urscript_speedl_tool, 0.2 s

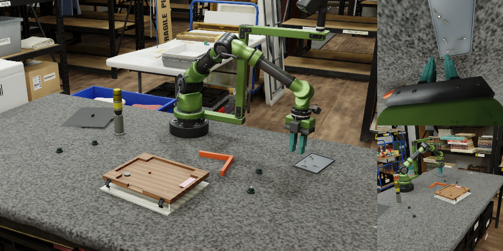R 394 668 1477, 0 100 -1, 75 0 -66, 24. Camera 731, 0 36 93, 100 -1 0

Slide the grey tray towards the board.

speedl(in_tool([0.012, 0.001, 0.053, 0.00, 0.03, 0.00]), a=5)
rq_move(190)
